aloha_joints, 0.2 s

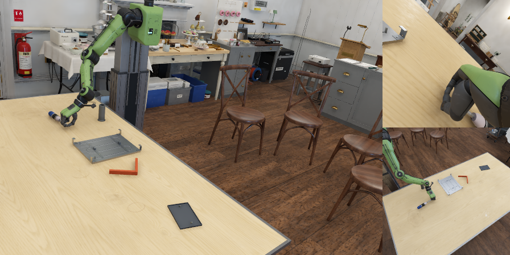R joints -9 42 62 -55 87, 286 -627 770, -10 -9 -99, 13 -99 8, 0, tips 18 39 106, 19 51 107, 6 44 64, -10 42 58. Torso joints 820. Base. Camera 2032 -1304 1657, -67 63 -40, 63 76 15
[-0.152, 0.739, 1.075, -0.964, 1.513, 0.00, 0.018, 0.039, 0.106, 0.019, 0.051, 0.107, 0.006, 0.044, 0.064, -0.010, 0.042, 0.058, 0.820, 0.000, 0.000, 0.000]

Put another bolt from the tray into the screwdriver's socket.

[-0.169, 0.743, 1.087, -0.958, 1.518, 0.00, 0.018, 0.043, 0.103, 0.019, 0.049, 0.106, 0.006, 0.044, 0.064, -0.010, 0.041, 0.058, 0.820, 0.000, 0.000, 0.000]
